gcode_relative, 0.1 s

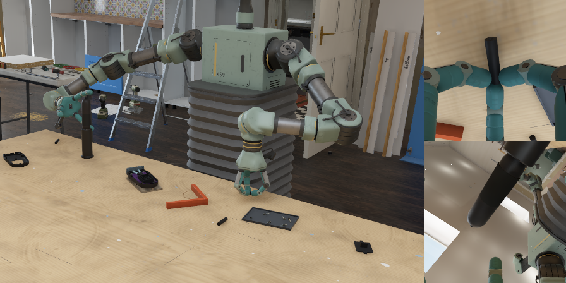R 396 -487 167, 26 97 0, -97 26 0, 142, tips 0 -82 146, 71 41 147, -71 41 147. L 380 274 24, 0 0 -100, -24 97 0, 7, tips 0 13 133, 10 -7 133, -8 -5 132. Base. Camera 1780 1125 689, -78 -56 -29, -59 81 3

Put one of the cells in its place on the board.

T1 G91 G1 X-0.2 Y0.3 Z0.2
T2 G91 G1 X4.1 Y-11.9 Z10.5 A-0.7 B0.2 C-3.5 S0.0
